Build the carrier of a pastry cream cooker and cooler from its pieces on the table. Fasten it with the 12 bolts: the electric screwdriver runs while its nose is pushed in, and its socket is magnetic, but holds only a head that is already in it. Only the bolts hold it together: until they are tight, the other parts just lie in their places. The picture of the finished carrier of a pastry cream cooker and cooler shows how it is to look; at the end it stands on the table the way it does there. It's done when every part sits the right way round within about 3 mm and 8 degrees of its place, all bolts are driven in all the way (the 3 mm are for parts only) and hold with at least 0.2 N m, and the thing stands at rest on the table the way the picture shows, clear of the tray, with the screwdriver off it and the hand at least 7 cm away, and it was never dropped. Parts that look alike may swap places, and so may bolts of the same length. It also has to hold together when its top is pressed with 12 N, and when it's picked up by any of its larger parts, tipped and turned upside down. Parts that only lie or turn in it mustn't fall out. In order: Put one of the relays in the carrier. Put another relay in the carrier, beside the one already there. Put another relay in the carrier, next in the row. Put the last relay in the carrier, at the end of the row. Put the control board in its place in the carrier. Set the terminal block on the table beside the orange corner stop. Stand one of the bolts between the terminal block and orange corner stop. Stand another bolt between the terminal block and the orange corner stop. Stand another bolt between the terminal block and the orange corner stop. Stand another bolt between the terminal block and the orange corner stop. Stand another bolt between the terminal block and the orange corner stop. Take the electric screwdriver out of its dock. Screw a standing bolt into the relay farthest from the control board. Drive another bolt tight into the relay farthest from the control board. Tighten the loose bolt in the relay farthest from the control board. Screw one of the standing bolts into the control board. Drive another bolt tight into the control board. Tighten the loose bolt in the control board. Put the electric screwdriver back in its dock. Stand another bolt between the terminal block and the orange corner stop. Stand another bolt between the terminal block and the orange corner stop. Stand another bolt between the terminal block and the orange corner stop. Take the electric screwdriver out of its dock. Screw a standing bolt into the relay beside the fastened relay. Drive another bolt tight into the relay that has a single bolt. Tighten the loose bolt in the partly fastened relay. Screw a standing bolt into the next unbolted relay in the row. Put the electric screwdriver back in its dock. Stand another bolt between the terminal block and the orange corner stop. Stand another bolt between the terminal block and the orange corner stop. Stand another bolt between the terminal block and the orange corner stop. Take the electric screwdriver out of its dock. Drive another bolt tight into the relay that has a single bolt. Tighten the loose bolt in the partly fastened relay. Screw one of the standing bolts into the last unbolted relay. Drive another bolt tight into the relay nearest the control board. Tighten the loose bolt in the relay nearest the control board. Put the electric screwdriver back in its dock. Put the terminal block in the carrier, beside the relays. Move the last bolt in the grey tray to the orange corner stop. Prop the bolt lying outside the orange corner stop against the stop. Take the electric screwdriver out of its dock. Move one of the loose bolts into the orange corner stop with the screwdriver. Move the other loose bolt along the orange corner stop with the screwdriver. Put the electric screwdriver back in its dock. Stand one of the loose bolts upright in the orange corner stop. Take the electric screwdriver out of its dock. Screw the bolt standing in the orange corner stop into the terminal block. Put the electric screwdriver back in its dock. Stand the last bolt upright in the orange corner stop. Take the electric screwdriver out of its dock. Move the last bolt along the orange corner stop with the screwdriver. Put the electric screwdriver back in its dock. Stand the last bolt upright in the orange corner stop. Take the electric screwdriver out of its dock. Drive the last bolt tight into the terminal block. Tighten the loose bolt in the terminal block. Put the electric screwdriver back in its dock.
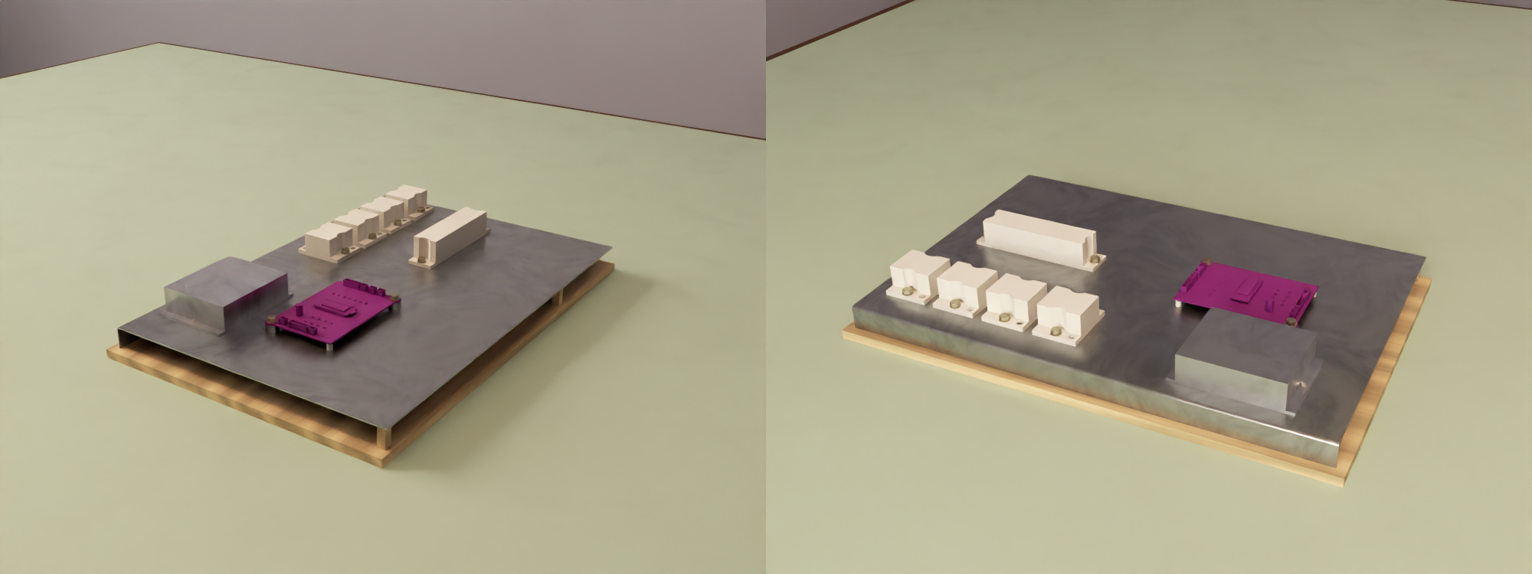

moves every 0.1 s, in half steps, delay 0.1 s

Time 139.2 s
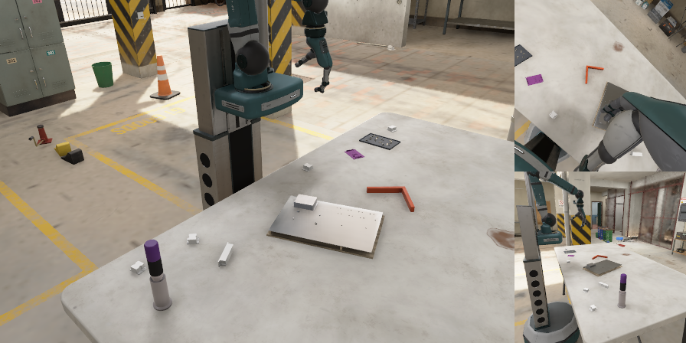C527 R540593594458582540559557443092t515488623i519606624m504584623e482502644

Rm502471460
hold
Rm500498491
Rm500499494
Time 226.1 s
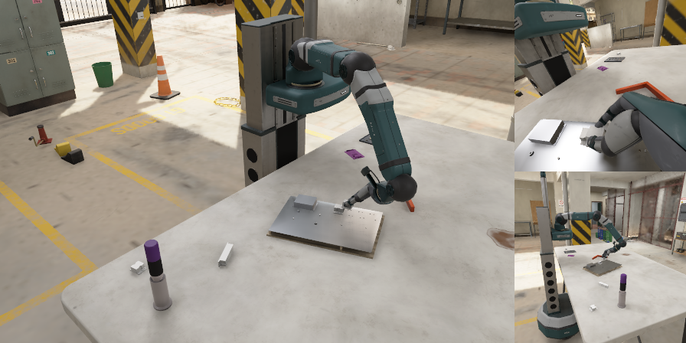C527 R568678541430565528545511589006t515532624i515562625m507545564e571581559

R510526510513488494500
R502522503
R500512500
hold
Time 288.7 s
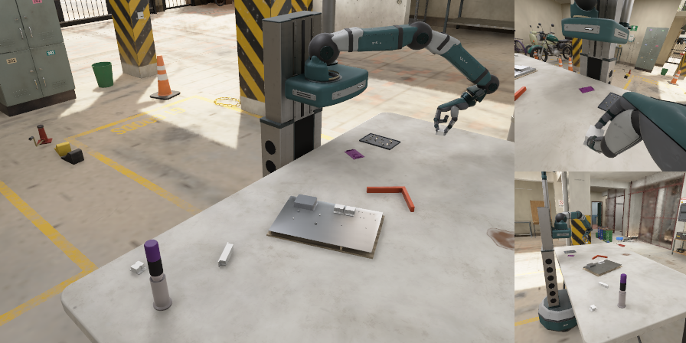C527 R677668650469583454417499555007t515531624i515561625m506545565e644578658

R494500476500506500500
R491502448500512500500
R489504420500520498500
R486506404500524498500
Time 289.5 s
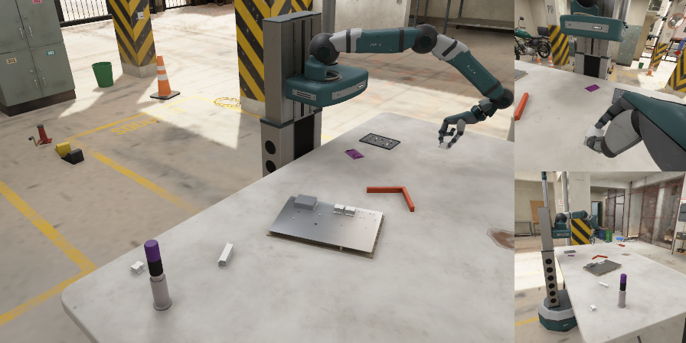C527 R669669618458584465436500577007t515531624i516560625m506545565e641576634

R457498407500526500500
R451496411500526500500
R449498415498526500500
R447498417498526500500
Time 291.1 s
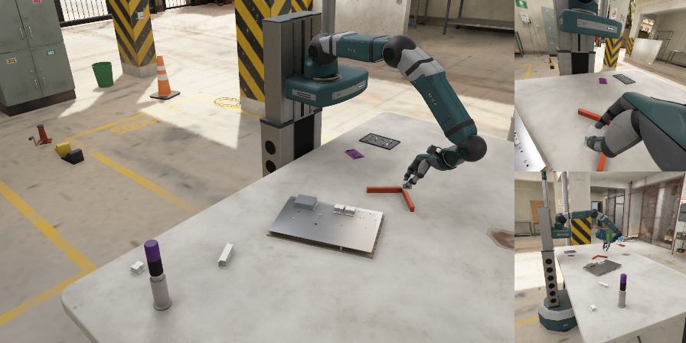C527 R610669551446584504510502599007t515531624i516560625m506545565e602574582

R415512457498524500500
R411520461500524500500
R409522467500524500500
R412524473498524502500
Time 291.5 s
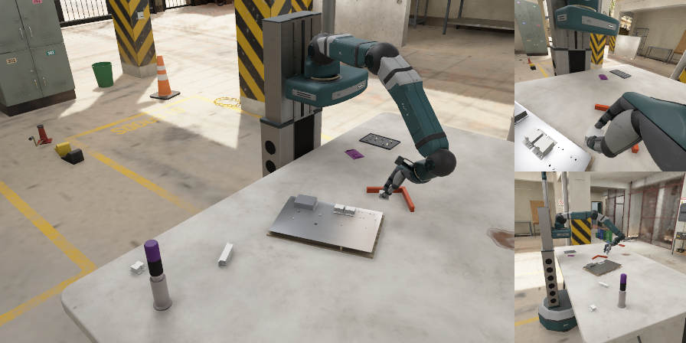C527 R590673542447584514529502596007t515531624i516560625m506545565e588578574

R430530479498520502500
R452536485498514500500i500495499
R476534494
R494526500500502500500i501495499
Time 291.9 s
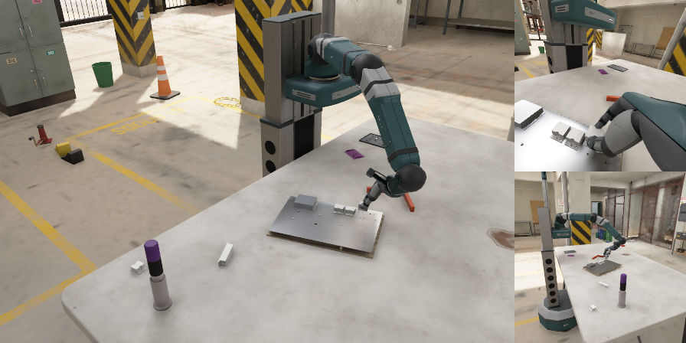C527 R578679539449584519539504592007t516531624i515561625m506545565e580583572

R502516502
hold
Ri501494498
hold
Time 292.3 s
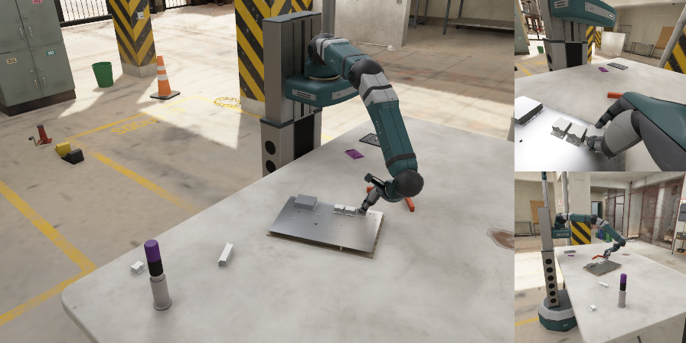C527 R578682539449584519540503592007t516531624i516561625m506545565e579587571

hold
hold
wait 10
R498504500
R498506500
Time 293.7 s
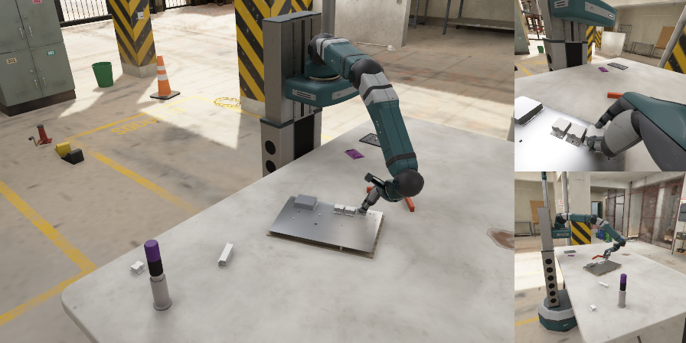C527 R578682539449584519540504592007t516531624i516561625m506545565e579587571

R498508500
R500506500
R500506500
R500508500
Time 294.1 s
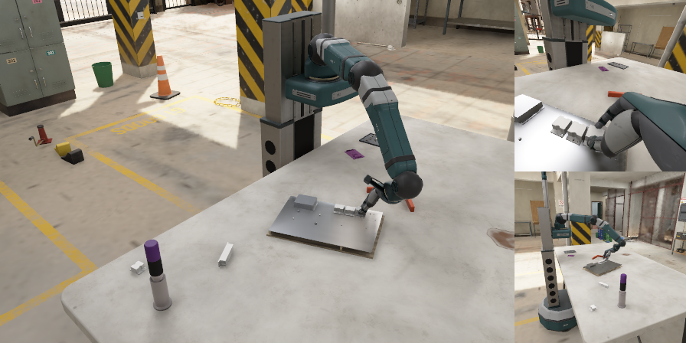C527 R578684539449584519540503592007t516531624i516561625m506545565e579588571

R500506502
R500504502
hold
Ri500495499
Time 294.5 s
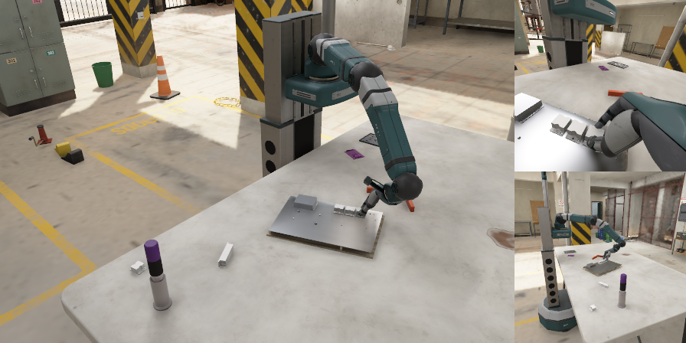C527 R578685539449584519540504592007t516531624i516560625m506545565e579589571

hold
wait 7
R498500502
R496500500
hold
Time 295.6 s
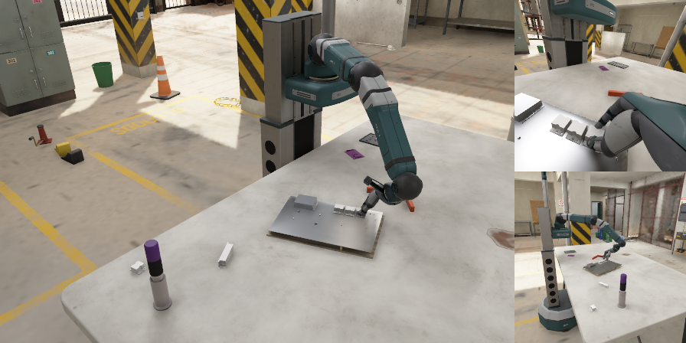C527 R578685539449584519540503592007t516531624i515560625m506545565e579589571

R500502498t500507498
hold
R504500500
R504500502
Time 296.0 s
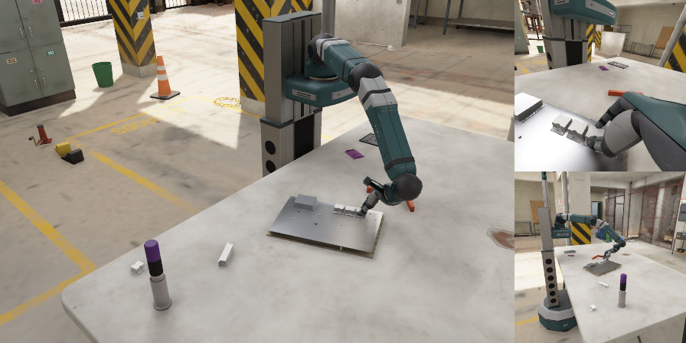C527 R578685539449584519540503592006t515531624i515561625m506545565e579590571

hold
R502502502
R500502504
R500500504
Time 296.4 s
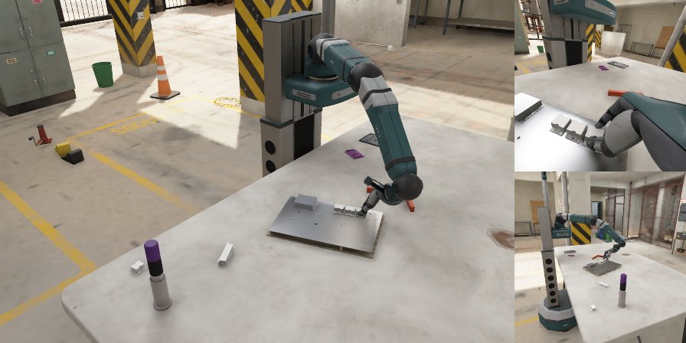C527 R578685539449584519540504592007t516531624i516560625m506545565e579589571

R498500504
Rt500507498
R496502502
R498502500
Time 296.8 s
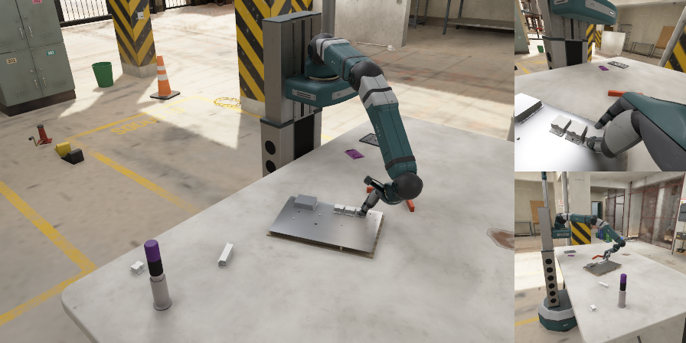C527 R578685540449584519540504592007t515530624i516560625m506545565e579588571

hold
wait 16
Rt500505499i500498499
Rt500501500i500499500
Rt500498500i500501500
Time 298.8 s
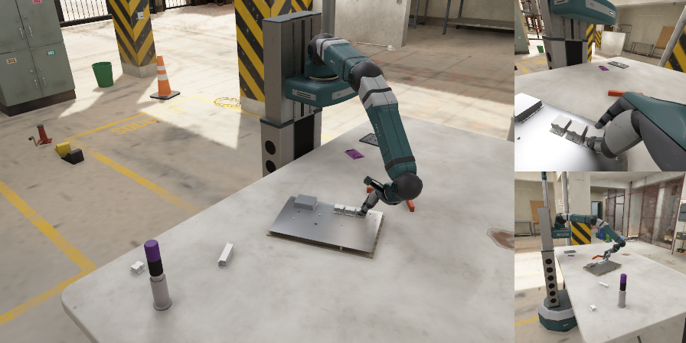C527 R578685539449584519540504592007t515530624i516560625m506545565e579589571

Rt500498500i500502500
hold
hold
Rt500498500i499503500
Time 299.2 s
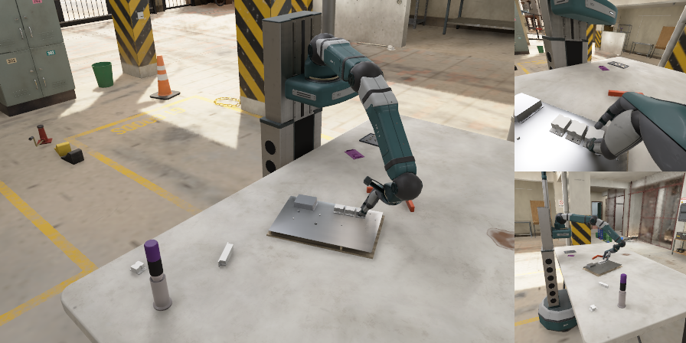C527 R578685540449584519540503592011t515528624i516562625m506545565e579589571

hold
Rt500498500
Rt501500500i500503500m500500501
Rt500497500i500506500m500498504
Rm500499504
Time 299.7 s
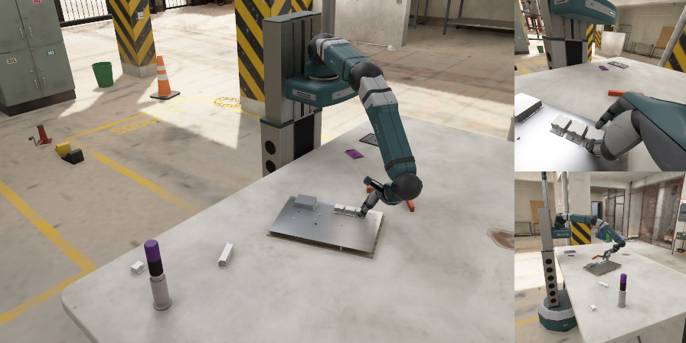C527 R578685540449584519540503592014t515526624i515565625m506545565e579589571

Rm500497505
Rm500499504
hold
Rm500500502
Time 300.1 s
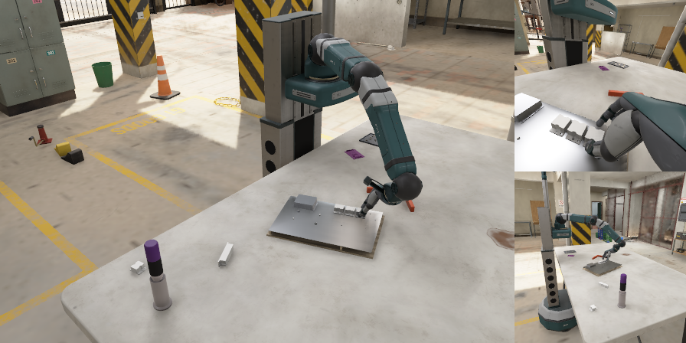C527 R578685540449584519540503592018t515524624i515570625m506542571e579589571

Rm500500502
Rm500501502
hold
hold
Rm500501501
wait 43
Rt500499500i500501500
R498486498498502502500
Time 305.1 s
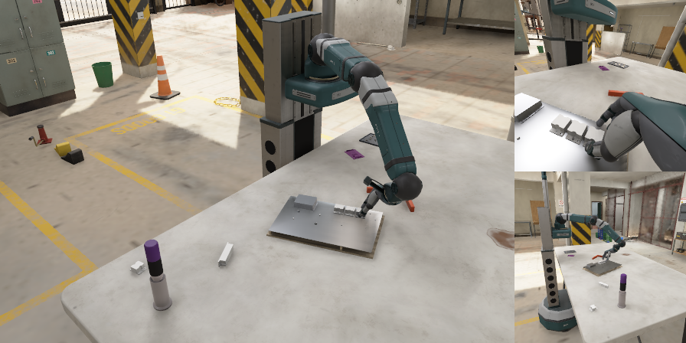C527 R578685540449584519540503592019t515523624i515570625m507544574e579589571

R496464496496506504500
R488456492488516512500
R478460488478532520500
R470468486472542526500
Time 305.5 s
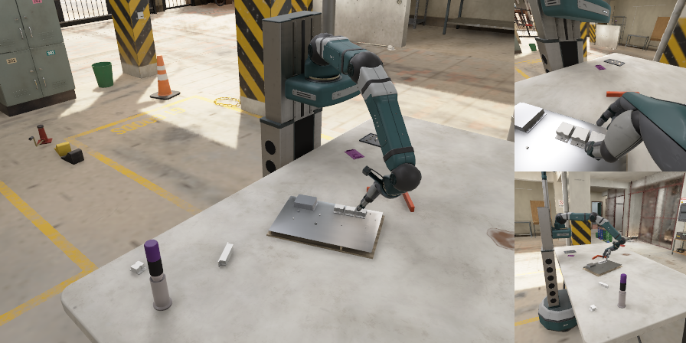C527 R576678538445582518548513587020t515523624i515571625m507544574e578582571

R466474485470548528500
R464480485470552526500
R462484483472552524500
R458488483474554522500
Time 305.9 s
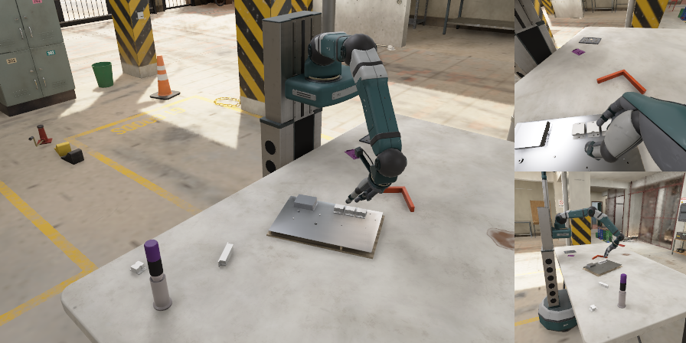C527 R567672535437574524572544554020t515523624i515571625m507544574e571567572

R454490485474556520500
R452492487476556520500
R450496487476556518500
R450498487476556516500
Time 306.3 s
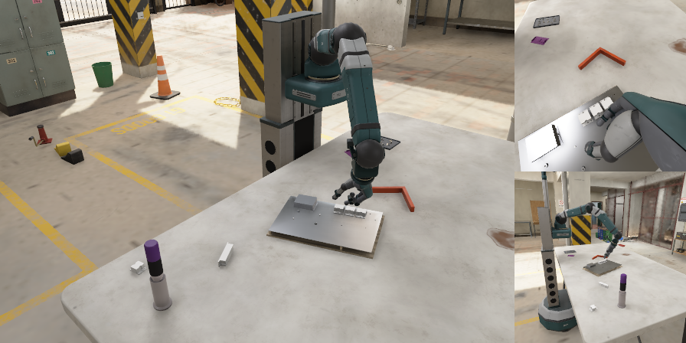C527 R557671532439570537578562511020t515523624i515571625m507544574e563560573

R450496489476558514500
R450496489478558514500
R448496489478558512500
R446496489478558510500
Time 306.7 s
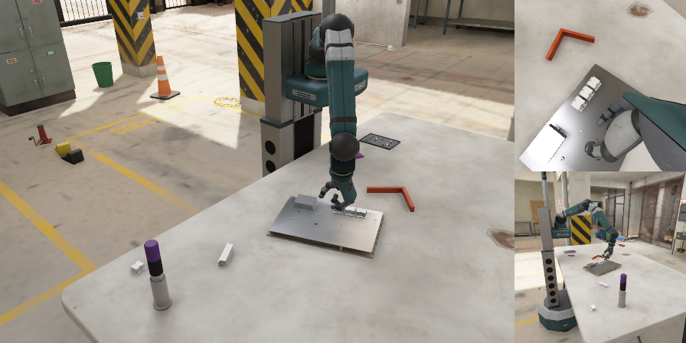C527 R546670530452572550566567467020t515523624i515571625m507544574e554553576

R446496491478558510500
R446496493478560508500
R446494493478560506500
R446494495478560506500
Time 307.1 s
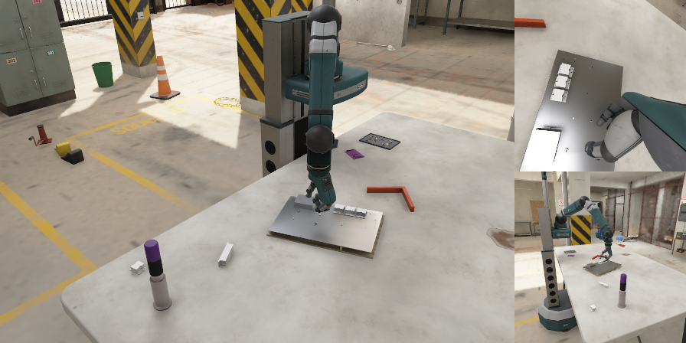C527 R536670529469577555542563435020t515523624i515571625m507544574e548549578

R446492495478560504500
R446492495478558502500
R446494495476558502500
R446496497476560500500
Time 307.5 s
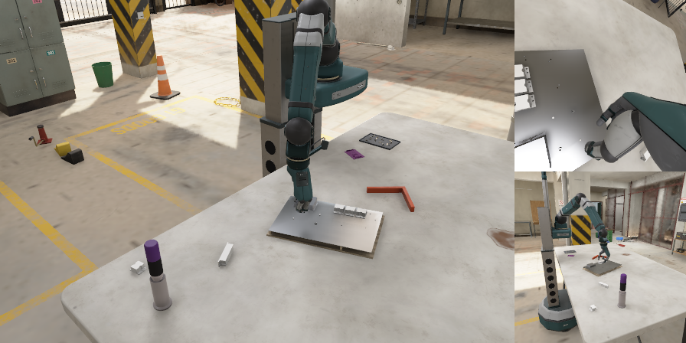C527 R524668527495587549501549413020t515523624i515571625m507544574e539543584

R444494499476560498500
R444494501476558498500
R444494505474558496500
R444496509472558496500
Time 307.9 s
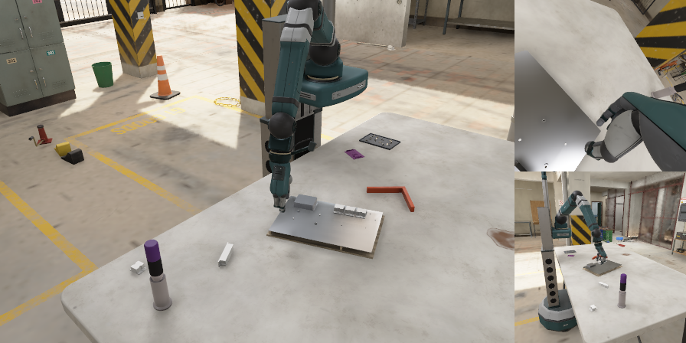C527 R514668526513594533466535413020t515523624i515571625m507544574e534540587

R442494509472556494500
R444494511472554494500
R450496513474550494500
R460496511478540494500
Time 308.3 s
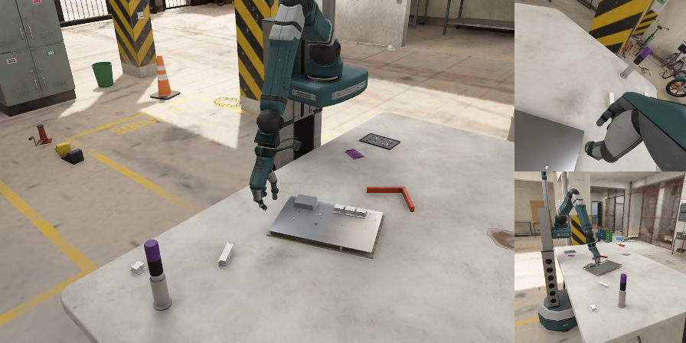C527 R502666527527596501430520431020t515523624i515571625m507544574e527537592

R470496510482528496500
R482498506490518498500
R492500504
hold
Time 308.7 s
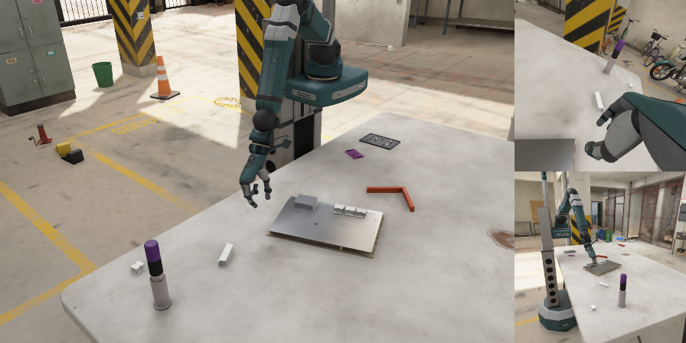C527 R498666528528595489421516441020t515523624i515571625m507544574e526536594

hold
R500500500500500500500
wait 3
B499500501
R504500498 B495500505
R512500496500498500500 B490500512
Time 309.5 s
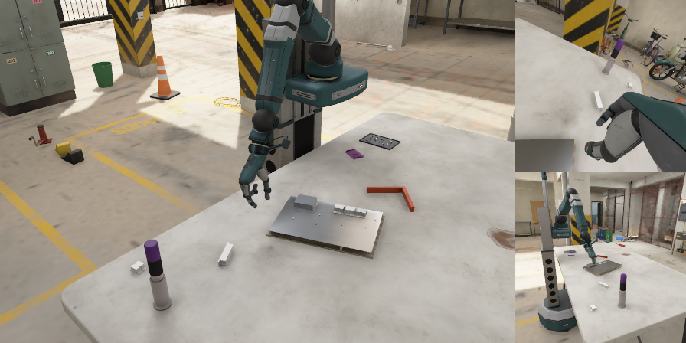C527 R498666528528595489421516440020t515523624i515571625m507544574e525536594

R518500494500496500500 B485500518
R524498493500494500500 B480500524
R526500493500494500500 B475499530
R526500494498494500500 B470499536
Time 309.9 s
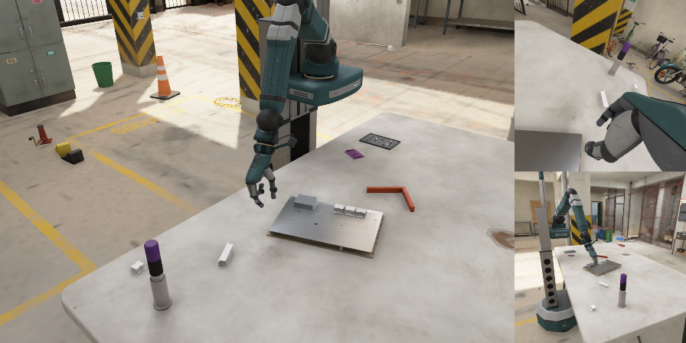C527 R504666529529595491426516435020t515523624i515571625m507544574e526536596

R526500496498494500500 B465499540
R525498497500496500500 B461498545
R525500498500496498500 B457498551
R527500499500496500500 B453498554
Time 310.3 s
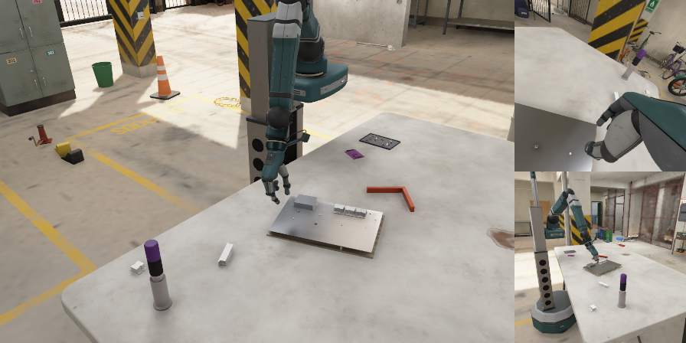C527 R516666534530595495438516423020t515523624i515571625m507544574e527536604

R522500501500494500500 B448497559
R522500502 B445497565
R522500503500496500500 B442496567
R519500501500496500500 B439496570
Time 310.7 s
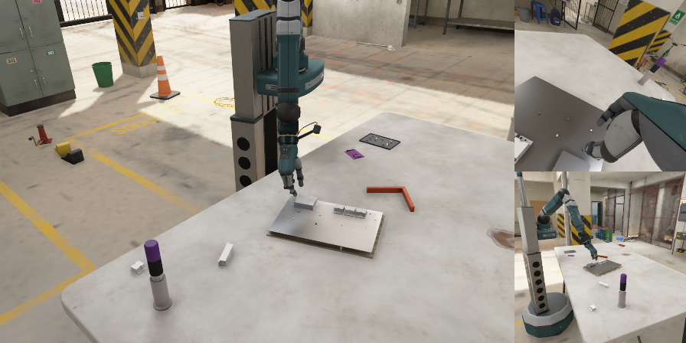C527 R529666548530595503458516411020t515523624i515571625m507544574e523536619

R516500503 B436496573
R513500505500498500500 B434495576
R516500505500496500500 B432495580
R514500505 B430494580
